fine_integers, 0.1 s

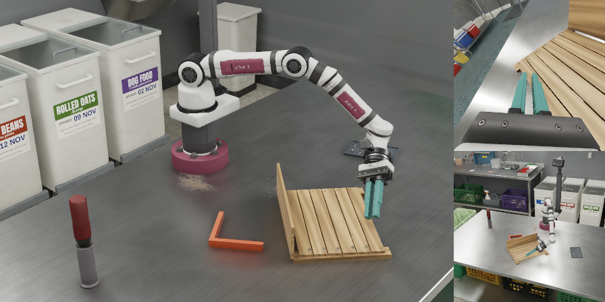R 589 0 54, 41 -75 -51, -89 -20 -41, 10. Camera 1293 -1259 952, -61 65 -45, 74 67 -3
58924,32,5411,17733,-17832,13706,1011

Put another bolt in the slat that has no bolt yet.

57708,2318,5454,16726,-19991,13722,1011
